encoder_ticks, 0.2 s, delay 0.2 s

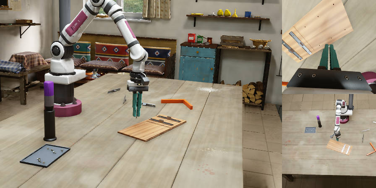R joints 10 36 110 -12 40 -141, 378 -68 821, 0 -2 -100, -85 -53 1, 5. Camera 752 -1339 1242, -26 93 -25, 96 28 4
2157,2452,3297,1910,2504,449,5

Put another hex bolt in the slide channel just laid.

2027,2498,3238,1924,2519,180,0
